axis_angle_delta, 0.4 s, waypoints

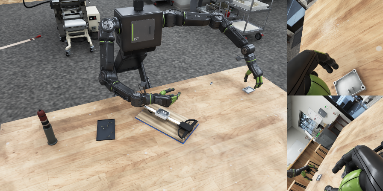R 539 23 140, -34 94 0, 94 34 0, 16, tips 15 25 125, 15 69 125, 7 43 74, -10 40 66, -21 39 60. L 543 585 53, 0 0 -100, -99 -17 0, 65, tips 15 -6 124, 24 -87 126, 6 -86 125, -10 -40 66, -22 -39 60. Base. Camera 1403 -526 907, -73 30 -62, 38 93 1

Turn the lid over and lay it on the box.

right position: 0.0 0.0 0.0; thumb: 0.0 0.0 0.0; index: 0.0 0.0 0.0; middle: 0.0 0.0 0.0; ring: 0.0 0.0 0.0; little: 0.0 0.0 0.0
left position: 0.2 -0.4 -4.0; rotation: 0.14 0.08 -0.99 0.7; gripper: 6.5; thumb: 0.0 0.0 0.0; index: 0.0 0.0 -0.1; little: 0.0 0.0 0.0
base: 0.0 0.0 0.0
